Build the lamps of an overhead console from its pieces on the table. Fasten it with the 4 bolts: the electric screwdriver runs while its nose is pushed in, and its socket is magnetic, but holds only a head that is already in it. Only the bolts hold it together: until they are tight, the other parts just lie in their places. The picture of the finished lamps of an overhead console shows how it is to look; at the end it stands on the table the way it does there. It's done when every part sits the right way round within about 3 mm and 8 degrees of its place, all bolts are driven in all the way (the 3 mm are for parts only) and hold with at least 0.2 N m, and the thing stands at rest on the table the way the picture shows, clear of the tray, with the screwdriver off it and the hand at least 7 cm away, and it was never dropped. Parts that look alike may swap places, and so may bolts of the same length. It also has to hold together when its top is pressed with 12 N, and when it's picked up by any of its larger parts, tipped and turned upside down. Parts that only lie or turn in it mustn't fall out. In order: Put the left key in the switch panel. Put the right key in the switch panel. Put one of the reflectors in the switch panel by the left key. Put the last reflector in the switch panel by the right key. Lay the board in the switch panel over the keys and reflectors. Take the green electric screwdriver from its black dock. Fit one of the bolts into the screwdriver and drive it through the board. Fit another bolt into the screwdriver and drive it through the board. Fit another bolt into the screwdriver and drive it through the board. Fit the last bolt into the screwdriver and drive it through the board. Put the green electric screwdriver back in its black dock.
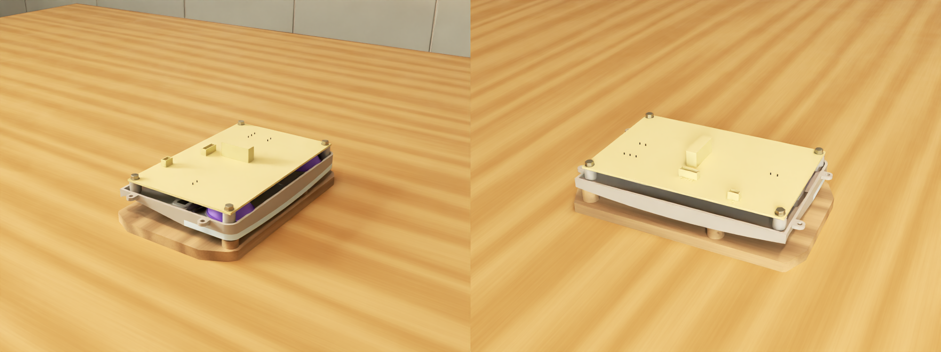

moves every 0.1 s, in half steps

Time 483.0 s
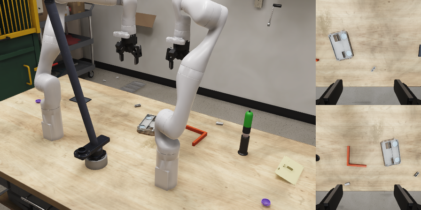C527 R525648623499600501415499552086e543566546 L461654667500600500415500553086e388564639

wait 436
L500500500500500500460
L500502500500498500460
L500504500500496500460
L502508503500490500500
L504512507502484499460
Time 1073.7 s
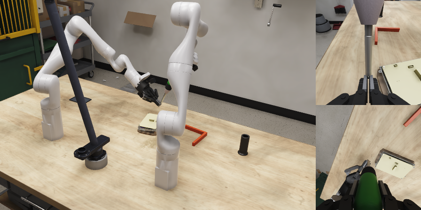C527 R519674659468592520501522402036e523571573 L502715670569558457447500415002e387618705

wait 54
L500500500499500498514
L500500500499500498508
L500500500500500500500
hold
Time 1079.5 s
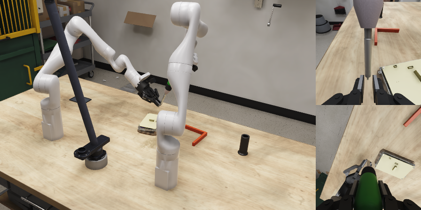C527 R519675659468593520501521402036e523571573 L502715670569557457447500415014e386618705

hold
hold
hold
hold
R502494499
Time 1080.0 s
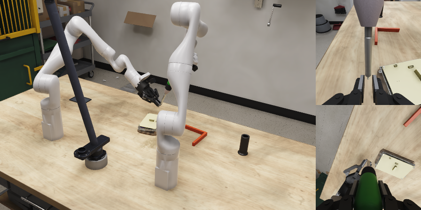C527 R519674659468593520501522402036e523571573 L502715670569558457447500415014e386618705

R502488496500498500500 L498500501
R502482492502496499500 L498498501
R497482481501488494500 L493496504
R489484467502480489500 L489492505
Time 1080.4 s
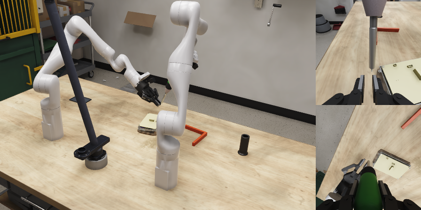C527 R519672656470593519508522403036e523570571 L501715671569558457447500415014e386618705

R476486451502468485500 L483490499501504502500
R469488439503458479500 L477490486502508503500
R458496427501450476500 L472494471505514504500
R451498420499444472500 L469500455506518506500
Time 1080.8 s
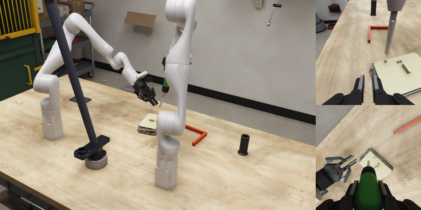C527 R511670642480597512542520412036e517565561 L496713666565560453441501419014e385613703

R449500416496442474500 L471508440505522508500e532466475
R453500418495442477500 L477518434508522509500
R459508429494448480500 L484522437507520507500
R464516443494456483500 L488526448504516507500
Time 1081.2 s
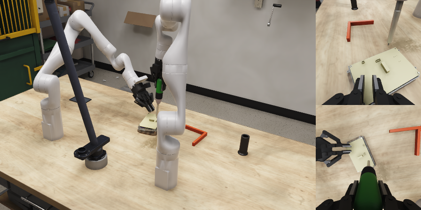C527 R501672626495600504577507436036e512562551 L491717653554566447430501429014e392609699

R475522457492468488500 L495524465502510503500
R481524470494478494500 L499518477499506503500
R489522483498488497500 L504510491
R494518490 L503504498
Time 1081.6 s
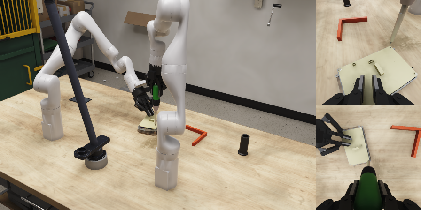C527 R498677620499600500585501447036e510561550 L491720649551567446427500432014e396610698

R498508497
R502504499498500501500
hold
hold
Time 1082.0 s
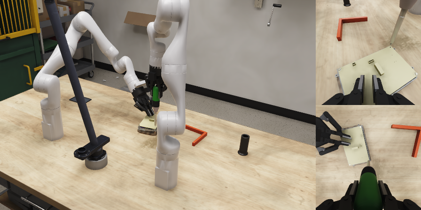C527 R498678620499600500585501448036e510562551 L491720649551567445427500432014e396610698

hold
hold
hold
hold
L500502500
